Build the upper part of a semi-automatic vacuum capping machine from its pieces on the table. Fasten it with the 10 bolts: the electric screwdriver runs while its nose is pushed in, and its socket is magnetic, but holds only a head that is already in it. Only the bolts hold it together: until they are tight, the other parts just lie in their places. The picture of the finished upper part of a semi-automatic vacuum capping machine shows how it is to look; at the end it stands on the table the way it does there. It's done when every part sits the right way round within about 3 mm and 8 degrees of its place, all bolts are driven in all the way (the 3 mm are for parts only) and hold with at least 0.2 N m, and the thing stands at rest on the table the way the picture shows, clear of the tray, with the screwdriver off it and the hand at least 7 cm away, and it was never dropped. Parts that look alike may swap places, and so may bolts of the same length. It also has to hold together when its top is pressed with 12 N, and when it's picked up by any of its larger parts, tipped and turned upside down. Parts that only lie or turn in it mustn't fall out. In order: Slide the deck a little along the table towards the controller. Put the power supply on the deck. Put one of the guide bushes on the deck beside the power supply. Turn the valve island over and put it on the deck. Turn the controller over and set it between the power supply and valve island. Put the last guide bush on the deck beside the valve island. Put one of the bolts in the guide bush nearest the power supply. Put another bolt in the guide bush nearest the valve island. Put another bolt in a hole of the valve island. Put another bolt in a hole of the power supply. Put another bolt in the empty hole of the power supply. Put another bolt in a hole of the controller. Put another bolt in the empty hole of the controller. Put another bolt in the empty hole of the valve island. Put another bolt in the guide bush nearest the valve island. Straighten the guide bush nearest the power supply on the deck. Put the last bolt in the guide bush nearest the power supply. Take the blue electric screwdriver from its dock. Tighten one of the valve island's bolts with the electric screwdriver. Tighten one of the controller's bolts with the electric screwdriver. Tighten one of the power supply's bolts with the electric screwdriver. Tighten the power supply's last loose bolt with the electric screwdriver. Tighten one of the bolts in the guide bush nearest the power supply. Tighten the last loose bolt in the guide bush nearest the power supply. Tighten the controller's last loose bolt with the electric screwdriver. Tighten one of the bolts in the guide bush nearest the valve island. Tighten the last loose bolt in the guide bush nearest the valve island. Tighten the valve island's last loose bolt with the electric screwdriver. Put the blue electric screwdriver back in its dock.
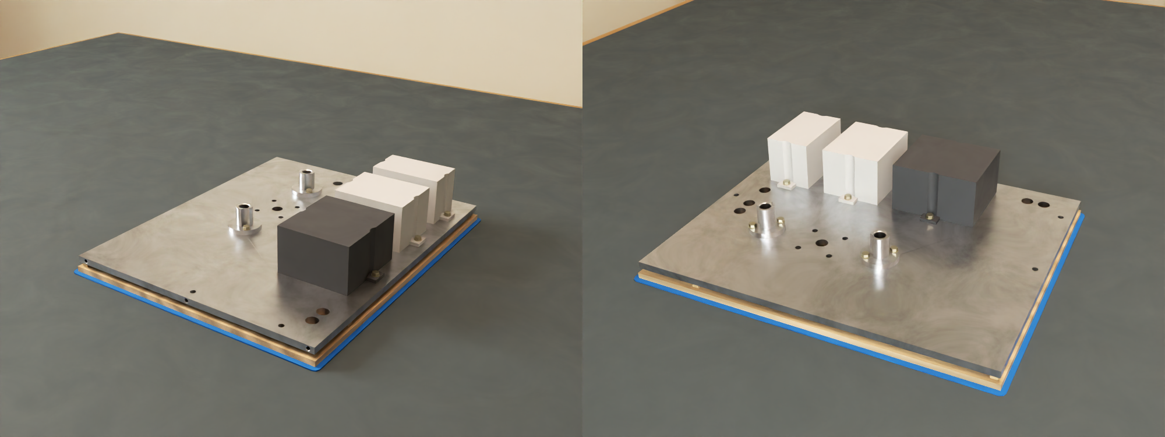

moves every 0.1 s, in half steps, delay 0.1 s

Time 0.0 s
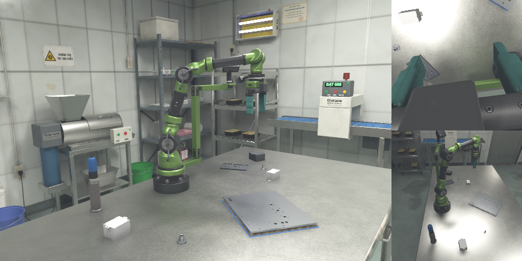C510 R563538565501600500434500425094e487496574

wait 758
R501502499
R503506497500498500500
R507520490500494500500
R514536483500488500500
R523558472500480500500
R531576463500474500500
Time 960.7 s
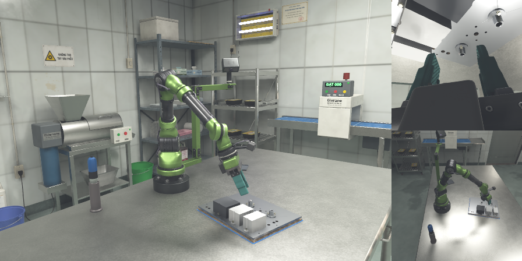C510 R538598496539592491518502598052e470501543

R395480517503500506500e497472582
R391482515501500507500
R391484510501500507500
R391484501503500506500
R394484490503500506500
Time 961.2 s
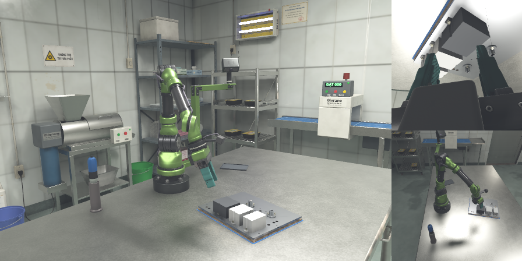C510 R510593500534594492518502598052e469495563

R395482480503500506500
R395482474501500507500
R391482476501500507500
R391480484501500507500
R393478491503500506500
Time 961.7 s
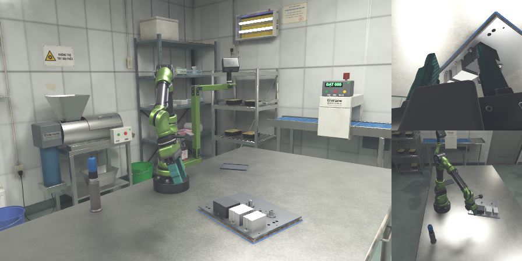C510 R481588495529595493518501598052e467494566

R394474501503500506500
R392474511501500504500
R392474517500500506500
R392474520500500506500
R397472524503502506500
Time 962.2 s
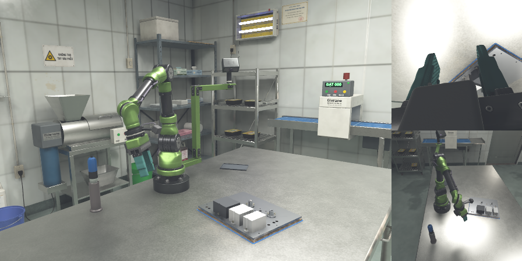C510 R453581498525597494518501598052e465494567

R400472529503502506500
R401470537501500507500e500500494
R402470544501500507500
R397464552501500507500
R398464553
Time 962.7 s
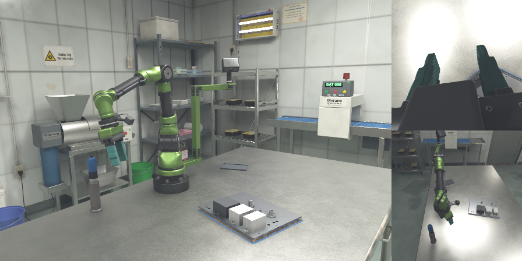C510 R426573508520598496519500598052e464494566

R405470549503500506500e492504477
R409474545503500506500
R419482535503500506500e494510452
R431490527e494514443
R453502513500500503500
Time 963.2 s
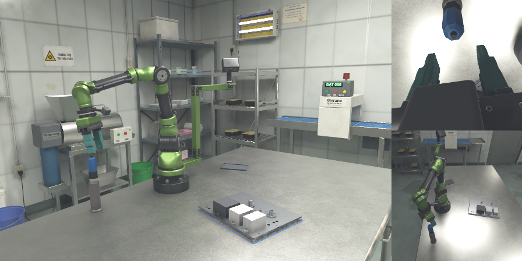C510 R403566519516599497520500598052e461496559

R470510507500500503500e496510470
R486510503
R497506500e504504487
hold
hold
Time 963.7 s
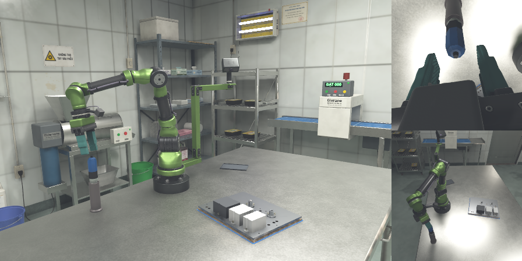C510 R397568521515599497519500598052e460498551

hold
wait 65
R501504499
R503510500
R506526497
R508542497
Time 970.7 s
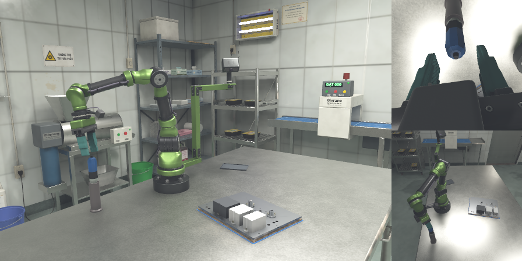C510 R398569521515599497519500598052e460498551

R508550497
R507550499499500499500
R507542499
R507530499
R504518499
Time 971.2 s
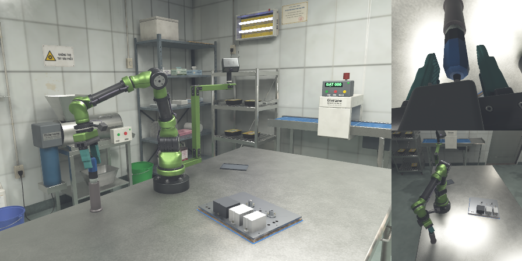C510 R400581520516599497519500598052e460500548

R501508499
hold
hold
R500500500500500500460
R500500500500500500460
R500500500500500500460
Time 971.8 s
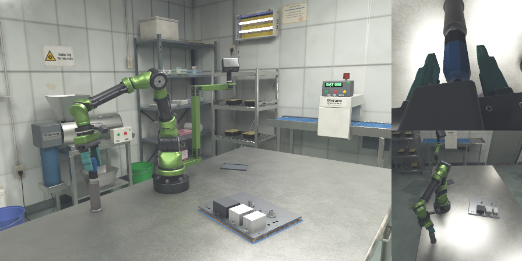C510 R400583520515599497519500598052e460500547

R500500500500500500460
R500500500500500500465
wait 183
R500498500
R500494500
R500482500
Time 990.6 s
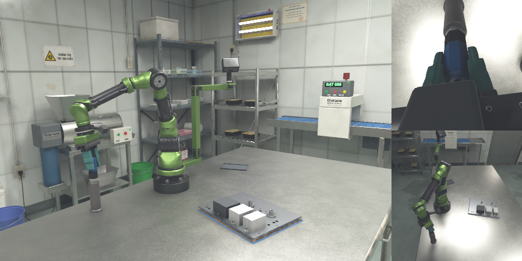C510 R400583520515599497519500598030e460500547

R497468500
R497450500
R500436500
R500426500
R500420500500498500500
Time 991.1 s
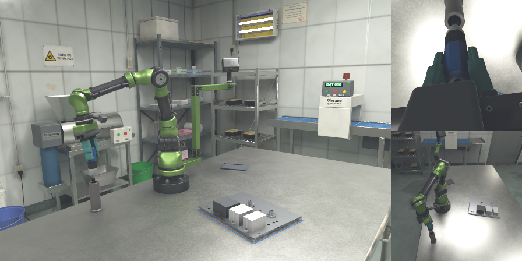C510 R400571520515599497519500598030e461498551

R504420499500496500500
R514430492499490501500
R531450483499478501500
R551472475497464503500
R572494465497452506500
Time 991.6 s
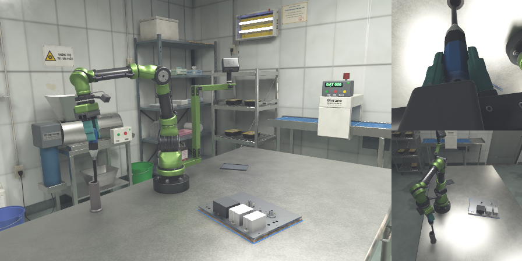C510 R405554518514599498507501600030e462496558

R588510458497442506500
R595518454497438503500
R596520455497438503500
R596522458497440503500
R598520459499442501500
